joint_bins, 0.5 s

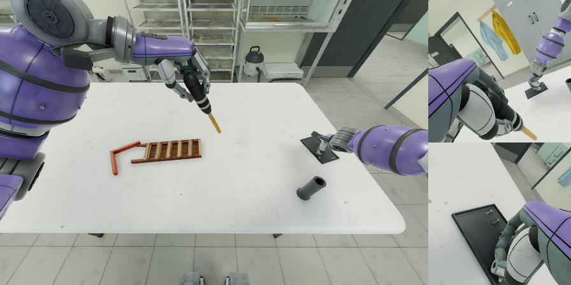R joints 97 60 -109 70 42 -40 90, 563 -492 768, 3 -2 -100, 74 -67 4, 0, tips 18 40 106, 20 52 108, 7 45 63, -10 43 56. L joints 83 40 -31 117 91 -71 -6, 461 37 1136, 10 -40 -91, -34 85 -41, 22, tips 15 -25 124, 24 -62 125, 6 -61 125, -10 -43 56. Torso joints 431. Base. Head 0 50. Camera 164 0 1308, 64 0 -77, 0 -100 0

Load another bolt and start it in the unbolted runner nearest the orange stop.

127 115 133 121 139 76 178 0 128 128 128 128 128 128 128 128 128 128 128 128 128 128 128 128 128 128 128 18 128 128 128 128 128 128 128 128 128 128 128 128 128 128 128 128 128 128
